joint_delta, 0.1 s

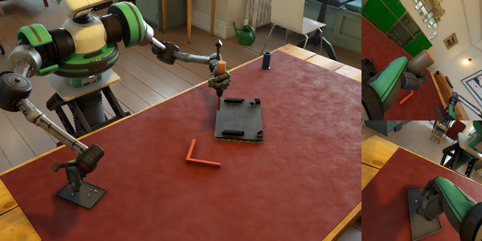R joints 102 40 -120 67 114 -102 -144, 476 -335 795, -3 -22 -98, -99 16 -1, 6, tips 17 32 106, 18 62 107, 7 43 74, -10 40 66, -21 39 59. L joints 4 45 15 105 122 -44 21, 525 275 999, 17 -99 0, -99 -17 -1, 0, tips 14 -48 121, 23 -43 123, 5 -46 123, -9 -34 65, -21 -36 65. Torso joints 206. Base. Camera 1409 -653 1720, -62 54 -58, 66 75 0

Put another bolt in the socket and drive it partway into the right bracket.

R470493506473504521516501t500500500i500500500m500500499r500500500l500500500 L499503501502498501502500t495485493i495511494m500512492r500497496l500496493 B500500500
